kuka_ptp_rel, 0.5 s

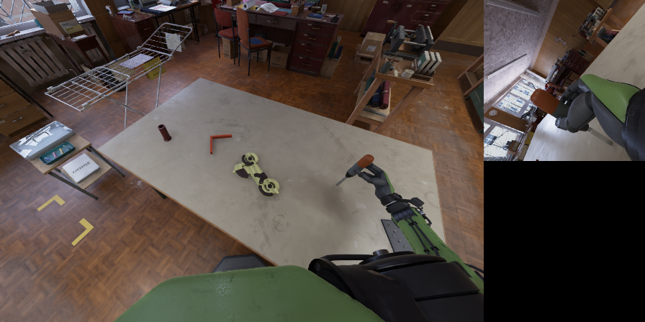R joints -10 52 51 53 146, 450 -523 929, 67 74 4, 74 -67 -9, 28, tips 15 25 124, 24 68 125, 6 68 126, -10 43 56. Torso joints 741. Base. Head -5 54. Camera 123 -7 1487, 59 -5 -81, -9 -100 0

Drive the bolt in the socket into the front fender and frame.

PTP_REL {A1 0.85, A2 -1.09, A3 -1.66, A4 0.69, A5 -1.46}
GRIP(13.3)
SET_thumb({thumb_x -0.9, thumb_y -10.0, thumb_z 4.0})
SET_index({index_x 0.5, index_y 5.3, index_z 1.6})
SET_middle({middle_x 0.0, middle_y 5.5, middle_z 3.0})
